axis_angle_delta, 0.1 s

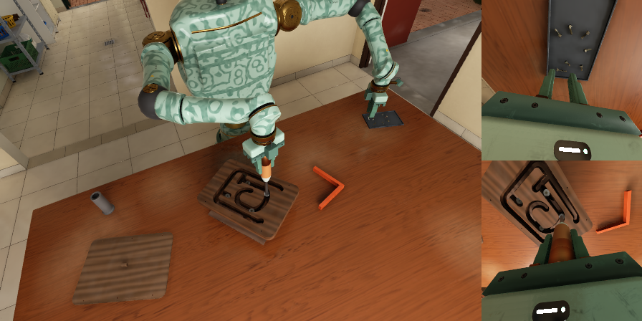R 545 -75 226, 0 -1 -100, -21 98 -1, 34. L 335 532 40, 0 -1 -100, 91 -42 1, 27. Base. Camera 1014 -264 840, -64 16 -75, 37 92 -11

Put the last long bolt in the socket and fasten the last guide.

right position: 0.0 0.0 -0.4; rotation: 0.92 -0.01 -0.39 0.4; gripper: 2.4
left position: 0.0 0.0 -1.2; rotation: 0.49 -0.24 0.84 0.2
